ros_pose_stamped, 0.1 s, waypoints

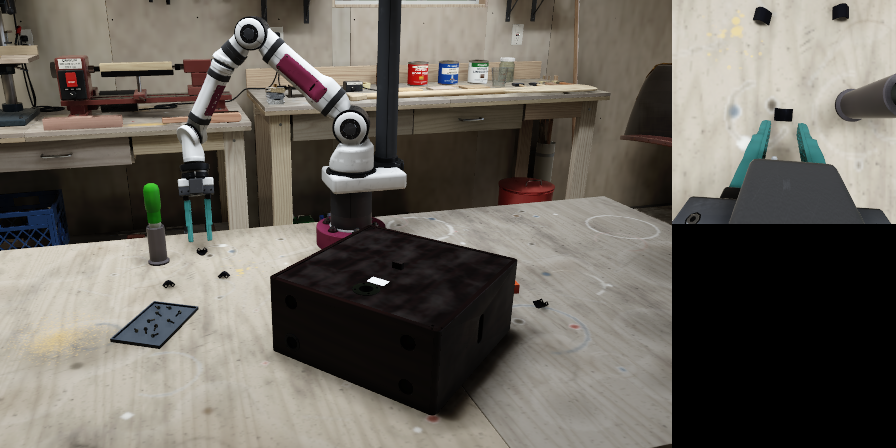R -40 -360 37, 38 -1 -93, -3 -100 0, 32. Camera 1333 -389 553, -91 24 -34, 26 97 0
pose: {position: {x: -0.0402, y: -0.3605, z: 0.0371}, orientation: {x: 0.981, y: -0.013, z: 0.192, w: 0.003}}
gripper: {position: 0.0316}

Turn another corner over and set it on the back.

pose: {position: {x: -0.0382, y: -0.3598, z: 0.0301}, orientation: {x: 0.982, y: -0.015, z: 0.189, w: -0.001}}
